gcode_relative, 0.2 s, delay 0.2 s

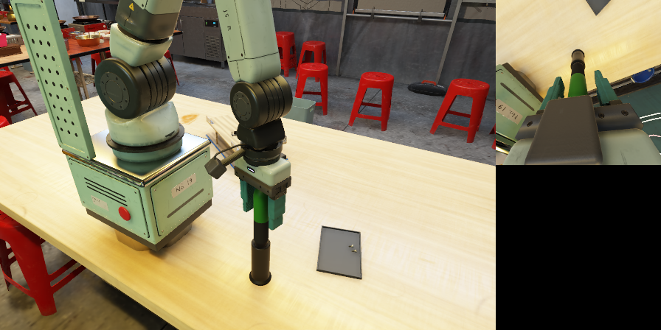R -1 -322 179, 3 -1 -100, -27 -96 0, 60. Camera -430 -567 579, 72 46 -51, 54 -84 -1

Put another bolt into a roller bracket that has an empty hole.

G91 G1 X-0.4 Y0.6 Z30.3
